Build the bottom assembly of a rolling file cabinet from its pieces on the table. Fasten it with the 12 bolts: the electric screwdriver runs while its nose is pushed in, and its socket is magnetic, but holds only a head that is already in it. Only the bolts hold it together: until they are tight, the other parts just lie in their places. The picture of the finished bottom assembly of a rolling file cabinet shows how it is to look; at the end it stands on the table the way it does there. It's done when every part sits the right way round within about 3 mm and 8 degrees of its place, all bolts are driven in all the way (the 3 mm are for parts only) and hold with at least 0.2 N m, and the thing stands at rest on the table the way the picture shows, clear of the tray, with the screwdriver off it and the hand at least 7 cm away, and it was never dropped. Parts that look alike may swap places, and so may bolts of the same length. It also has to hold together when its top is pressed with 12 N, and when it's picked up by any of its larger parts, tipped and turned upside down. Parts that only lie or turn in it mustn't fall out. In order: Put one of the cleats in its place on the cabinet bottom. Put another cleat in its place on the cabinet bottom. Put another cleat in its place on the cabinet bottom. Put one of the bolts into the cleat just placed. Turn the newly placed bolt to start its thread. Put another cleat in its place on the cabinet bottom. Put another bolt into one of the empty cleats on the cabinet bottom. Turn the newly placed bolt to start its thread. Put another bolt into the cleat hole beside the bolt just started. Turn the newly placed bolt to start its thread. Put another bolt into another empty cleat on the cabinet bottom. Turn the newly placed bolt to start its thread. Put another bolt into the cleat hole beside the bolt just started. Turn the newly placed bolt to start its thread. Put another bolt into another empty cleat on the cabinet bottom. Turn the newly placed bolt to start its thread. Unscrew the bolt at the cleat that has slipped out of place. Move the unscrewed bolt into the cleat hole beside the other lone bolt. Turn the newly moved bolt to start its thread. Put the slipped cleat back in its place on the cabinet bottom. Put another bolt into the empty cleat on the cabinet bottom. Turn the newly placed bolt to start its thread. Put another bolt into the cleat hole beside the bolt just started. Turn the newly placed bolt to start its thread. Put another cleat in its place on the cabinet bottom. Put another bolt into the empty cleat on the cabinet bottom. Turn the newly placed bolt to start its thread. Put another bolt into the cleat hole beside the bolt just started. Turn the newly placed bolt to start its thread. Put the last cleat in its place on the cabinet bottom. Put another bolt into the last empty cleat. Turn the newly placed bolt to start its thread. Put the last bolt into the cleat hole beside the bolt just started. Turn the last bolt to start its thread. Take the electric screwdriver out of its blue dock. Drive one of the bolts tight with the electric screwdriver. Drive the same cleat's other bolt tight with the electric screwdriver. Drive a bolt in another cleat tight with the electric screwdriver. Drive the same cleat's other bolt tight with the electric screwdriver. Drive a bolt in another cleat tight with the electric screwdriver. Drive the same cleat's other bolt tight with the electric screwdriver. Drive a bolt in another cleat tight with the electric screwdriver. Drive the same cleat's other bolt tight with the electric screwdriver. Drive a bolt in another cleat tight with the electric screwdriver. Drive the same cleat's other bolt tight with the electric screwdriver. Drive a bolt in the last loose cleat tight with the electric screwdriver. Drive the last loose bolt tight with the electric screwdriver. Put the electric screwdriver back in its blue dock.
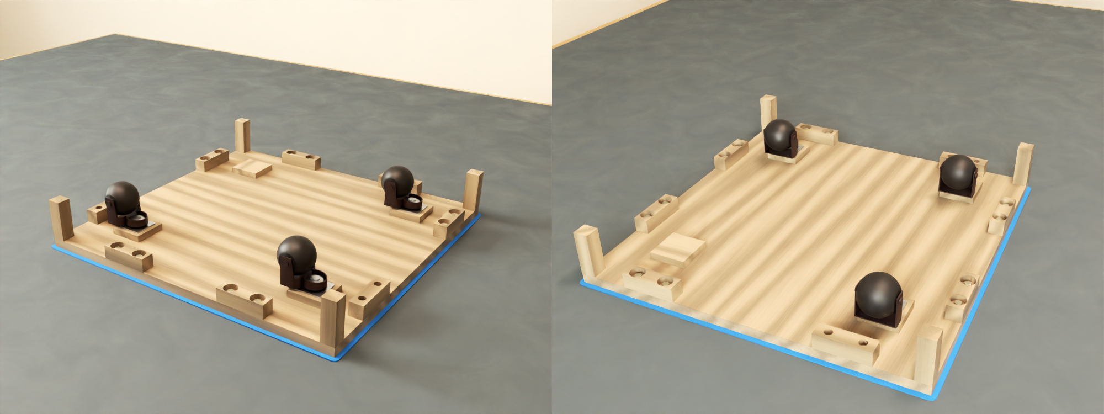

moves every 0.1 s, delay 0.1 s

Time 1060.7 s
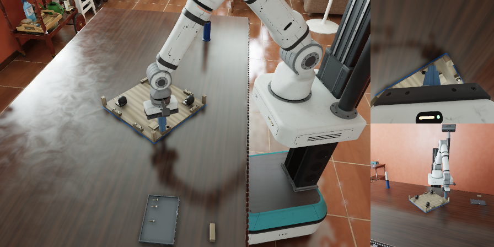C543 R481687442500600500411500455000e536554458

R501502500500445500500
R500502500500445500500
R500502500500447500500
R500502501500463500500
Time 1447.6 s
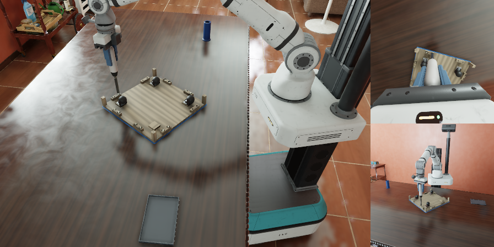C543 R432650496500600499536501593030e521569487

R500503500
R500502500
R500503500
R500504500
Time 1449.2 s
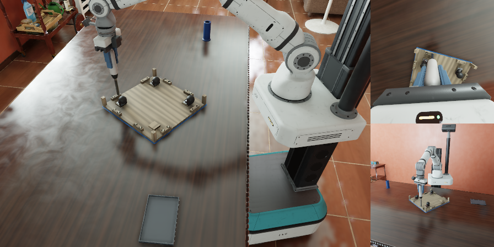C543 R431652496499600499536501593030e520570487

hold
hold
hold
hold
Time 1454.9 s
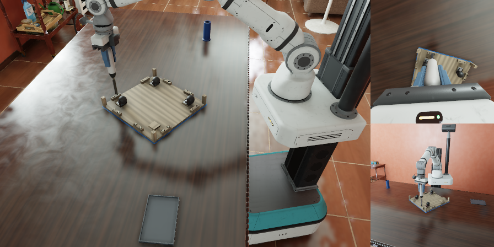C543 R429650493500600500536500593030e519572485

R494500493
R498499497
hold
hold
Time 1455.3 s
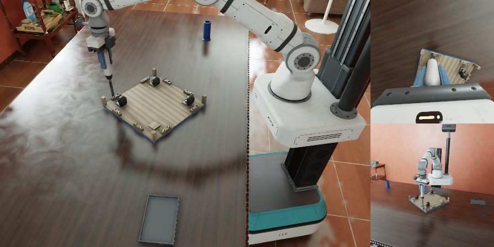C543 R427650492500600499536501593030e518573484

R500499500
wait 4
R501501500
R501503500
R500504500
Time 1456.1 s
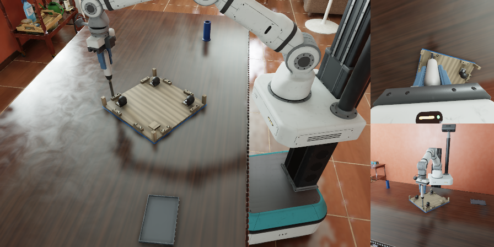C543 R427651492500600499536501593030e517574484

R500505500
R500506500
hold
R500505500
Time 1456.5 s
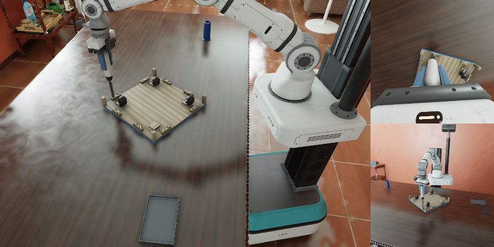C543 R427652492500600499536501593030e517574484

hold
R500504500
R500505500
hold
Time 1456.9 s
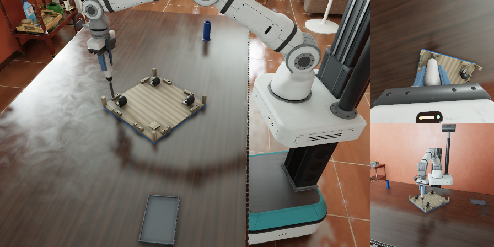C543 R427652491499600499536501593030e517574484

R500505500
R500505500
R500506500
hold
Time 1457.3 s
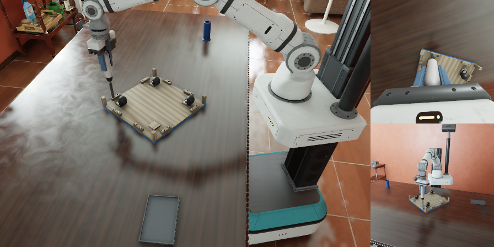C543 R427652491499600499536501593030e517574484

hold
R500506501
hold
hold
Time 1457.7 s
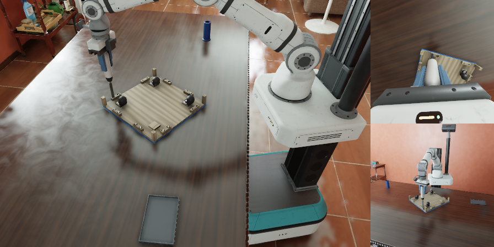C543 R427653492499600499536501593030e517574485

R500506500
hold
hold
hold
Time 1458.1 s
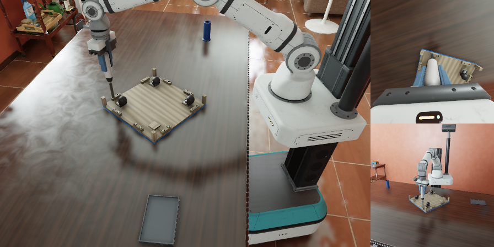C543 R427653492499600499536501593030e517574484

R500506500
hold
hold
R500506500
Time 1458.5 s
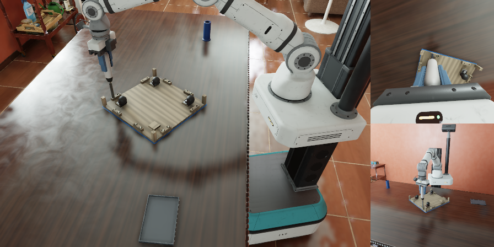C543 R427653492499600499536501593030e517574484

hold
hold
R500506500
hold
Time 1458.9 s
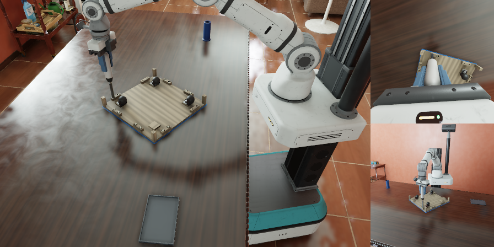C543 R427653491499600499536501593030e517574484

hold
R500506500
hold
hold
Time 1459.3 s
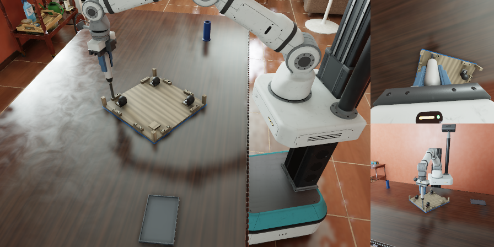C543 R427653491499600499536501593030e517574484

R500507501
hold
R500506500
R500506500
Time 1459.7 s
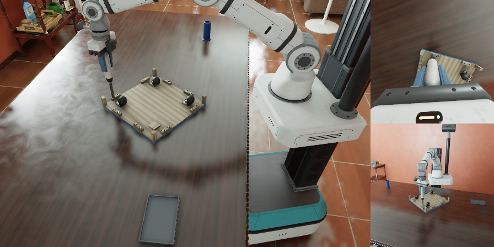C543 R427653492499600499536501593030e517574484

hold
hold
hold
R500506500
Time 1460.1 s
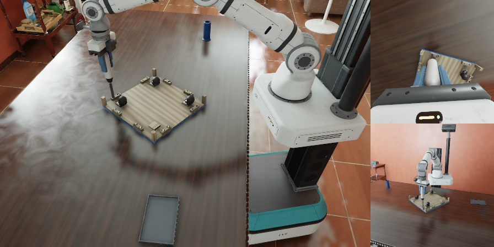C543 R427654492499600499536501593030e517574484

hold
hold
R500506500
hold
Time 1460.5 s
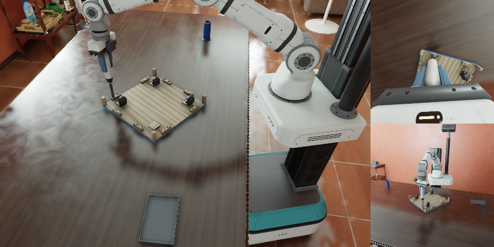C543 R427654491499600499536501593030e517574484

hold
R500506500
hold
hold
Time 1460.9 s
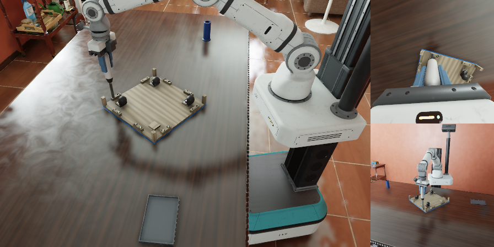C543 R427654491499600499536501593030e517575484

R500507501
hold
R500506500
R500506500
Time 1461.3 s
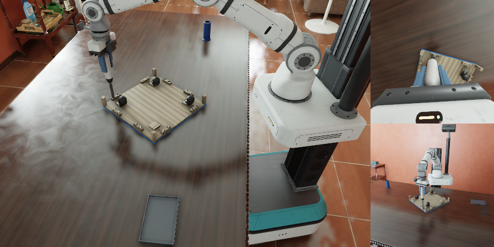C543 R427654492499600499536501593030e517575484

hold
hold
hold
R500507500
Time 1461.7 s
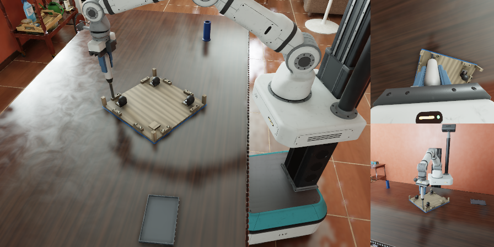C543 R427654491499600499536501593030e517575484

hold
hold
hold
hold
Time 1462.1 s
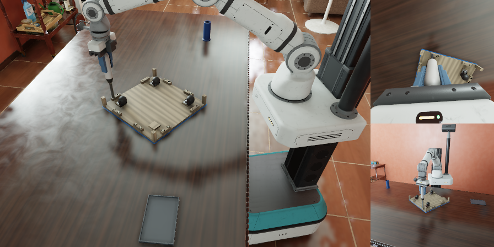C543 R427654491499600499536501593030e517575484

hold
hold
hold
hold
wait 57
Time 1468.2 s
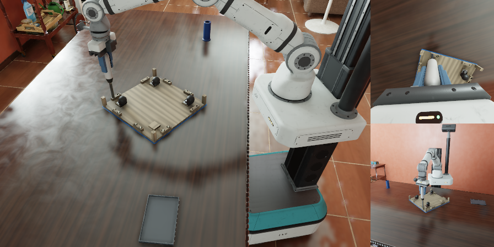C543 R427654491499600500536501593030e517575484

hold
hold
hold
hold
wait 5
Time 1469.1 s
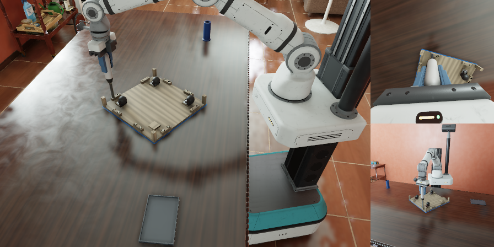C543 R427654491499600500536501593030e517575484

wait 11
R500503501
R500497501
R500491500
R501486500
R502482494500497500500
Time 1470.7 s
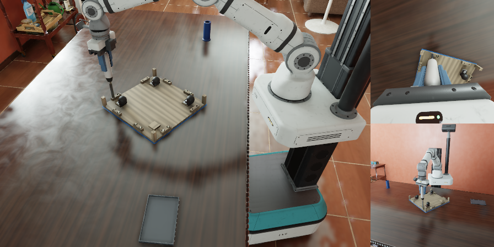C543 R427652492500600499536501593030e518574484

R503486486500493500500
R504493478500489500500
R507496473500486500500
R509497472500486500500
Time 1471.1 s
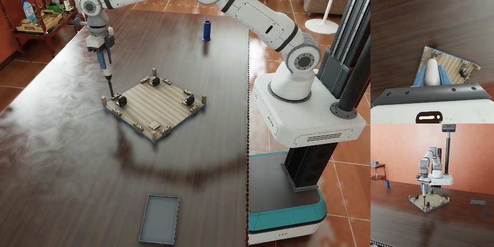C543 R428647485500600499525501597030e520570480

R508498473500487500500
R506500477500489500500
R505501482500491500500
R504503488500494500500
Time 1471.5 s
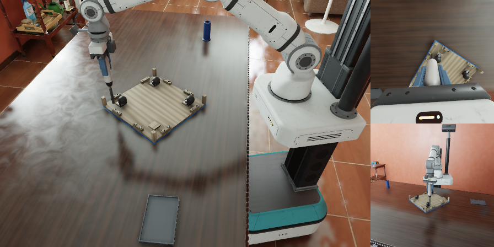C543 R431647474500600500507500600030e522567475

R502505493499497500500
R501504498499498500500
hold
R500499500
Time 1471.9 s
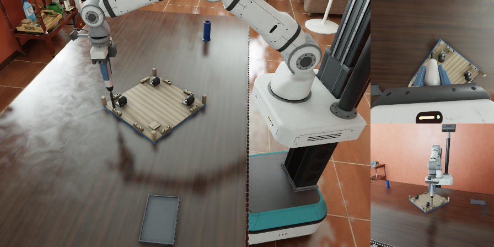C543 R432649472500600499502501600030e522567475

hold
hold
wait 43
R501499500
R501502501
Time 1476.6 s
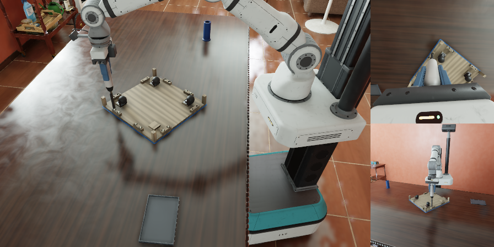C543 R432649471500600499502501600030e522567475

R500503501
R500503501
R500502500
R500503500
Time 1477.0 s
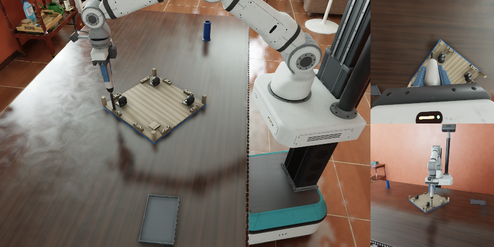C543 R432651472500600499502501600030e521568475

R500505500
R500505500
R501504500
R500504500
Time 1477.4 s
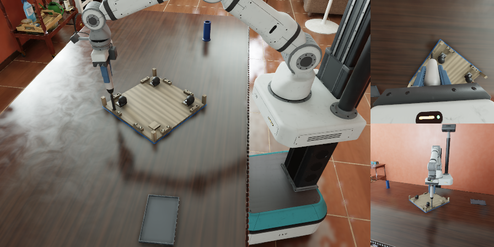C543 R432652472500600499502501600030e521568475

R500505500
hold
hold
R500505500
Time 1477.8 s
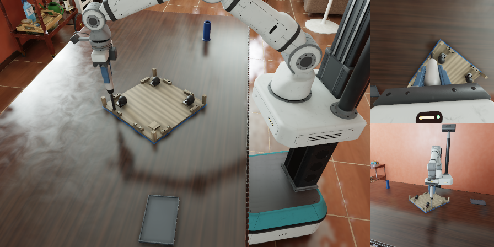C543 R432652472500600499502501600030e521568475

hold
hold
hold
hold
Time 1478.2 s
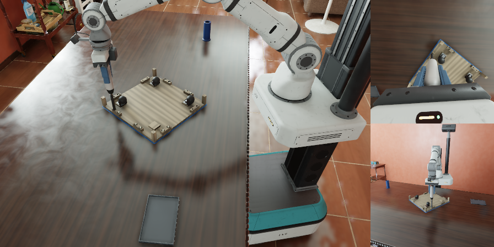C543 R432652472500600499502501600030e521568475

hold
hold
hold
hold
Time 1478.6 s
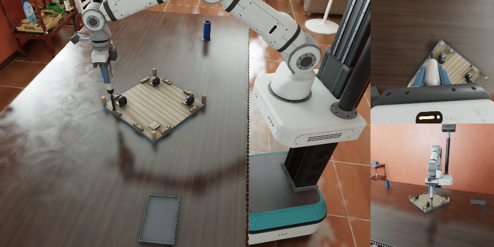C543 R432653472500600499502501600030e521568475

hold
R500505500
hold
R500505500
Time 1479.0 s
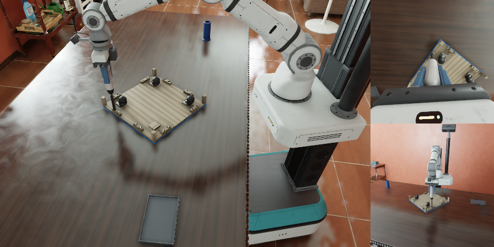C543 R432653472500600499502501600030e521569475

R500505500
R501506500
hold
hold
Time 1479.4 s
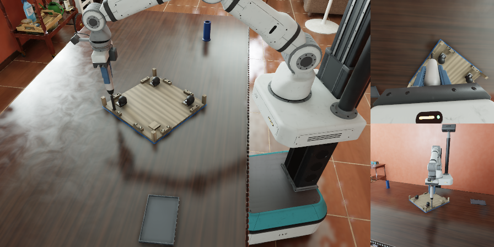C543 R432653472500600499502501600030e521568475

R500505500
hold
R500506500
hold
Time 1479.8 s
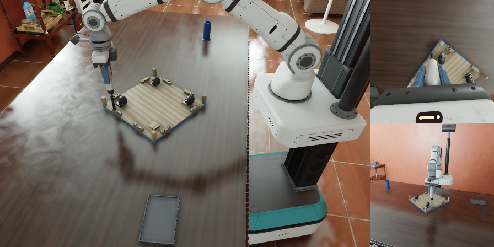C543 R432653472500600499502501600030e521569475

hold
hold
R500506500
hold
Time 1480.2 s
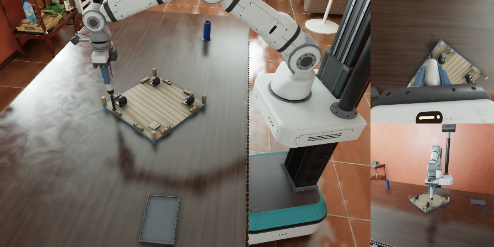C543 R432653472500600499502501600030e521569475

hold
hold
R500506500
hold
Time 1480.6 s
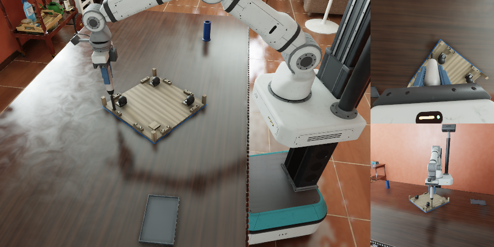C543 R432653472500600499502501600030e521569475

hold
R500506500
hold
hold
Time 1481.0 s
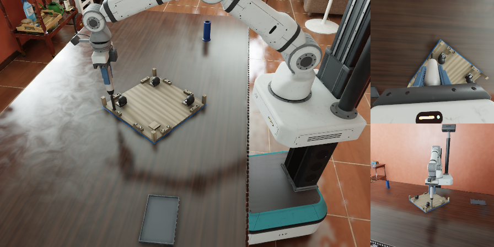C543 R432654472500600499502501600030e520569475

R500506500
hold
hold
R501506500
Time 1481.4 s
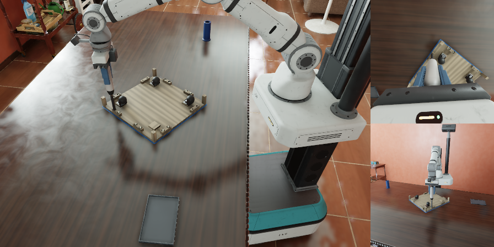C543 R432654472500600499502501600030e520569475

hold
R500507500
R500506500
hold
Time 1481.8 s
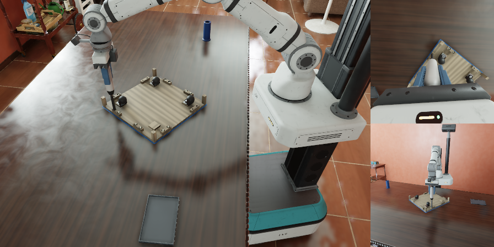C543 R432654472500600499502501600030e521569475

hold
R500506500
hold
hold
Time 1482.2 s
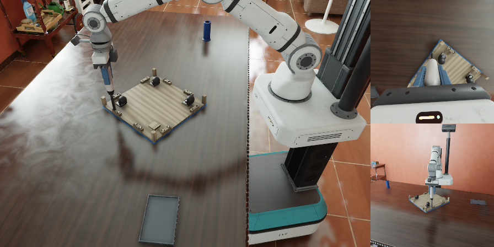C543 R432654472500600499501501600030e520569475

hold
R500507500
hold
R500506500
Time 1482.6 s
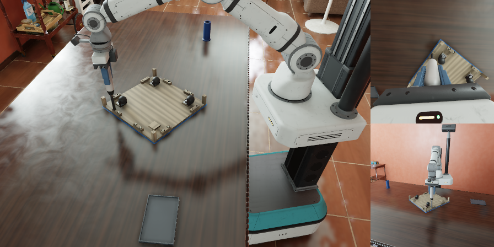C543 R432654472500600499502501600030e520569475

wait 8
R500501500
R501496500
R502491499
R504489497
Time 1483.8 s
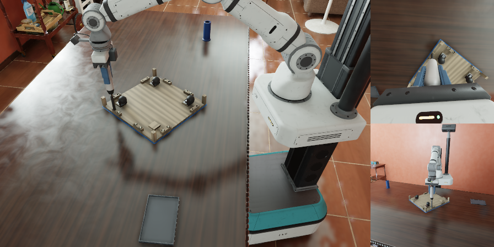C543 R432653472500600499502501600030e521568475

R509489493500500500500
R513495490
R510500490
R507500493
